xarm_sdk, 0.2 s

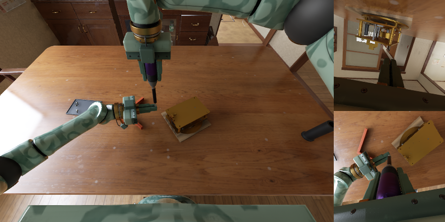R 487 46 266, 0 0 -100, -1 -100 0, 34. L 488 54 100, 22 -97 -11, 98 22 0, 3. Base. Head 0 55. Camera 166 0 535, 57 0 -82, 0 -100 0
right.set_servo_cartesian([487.2, 45.7, 265.6, -179.9, -0.1, -0.4])
right.set_gripper_position(263)
left.set_servo_cartesian([488.0, 53.7, 100.4, 177.9, 83.6, 100.5])
left.set_gripper_position(20)
base.move(0.0, 0.0, 0.0)
head.move(-0.1, 55.0)

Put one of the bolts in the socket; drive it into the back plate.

right.set_servo_cartesian([487.8, 44.8, 255.0, -179.9, -0.1, -0.5])
right.set_gripper_position(0)
left.set_servo_cartesian([488.0, 53.9, 100.7, 177.9, 83.6, 100.4])
left.set_gripper_position(3)
base.move(0.0, 0.3, 0.0)
